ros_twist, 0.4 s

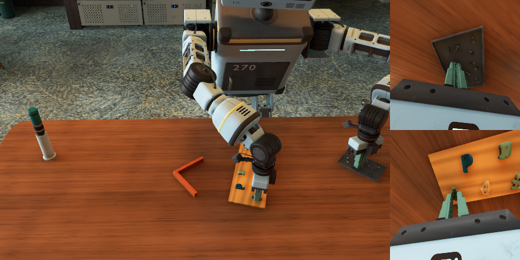R 626 -58 29, 0 0 -100, -97 26 0, 12. L 477 342 16, 8 3 -100, -31 95 0, 2. Base. Camera 1353 -278 893, -78 1 -63, 2 100 0

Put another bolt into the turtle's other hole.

right_twist: {linear: {x: 0.001, y: 0.000, z: 0.019}, angular: {x: 0.00, y: 0.00, z: 0.00}}
right_gripper: {position: 0.012}
left_twist: {linear: {x: 0.000, y: 0.000, z: 0.000}, angular: {x: 0.00, y: 0.00, z: 0.00}}
left_gripper: {position: 0.003}
cmd_vel: {linear: {x: 0.000, y: 0.000}, angular: {z: 0.000}}
